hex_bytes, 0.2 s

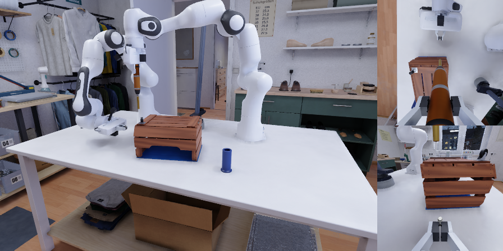R -360 373 1186, 97 12 -22, -22 0 -97, 2. L -269 64 1173, -2 100 0, 17 1 99, 31. Camera 468, 0 29 96, 100 1 0

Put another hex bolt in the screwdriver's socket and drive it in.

800800800800800800F559DB80192B800800800FFF
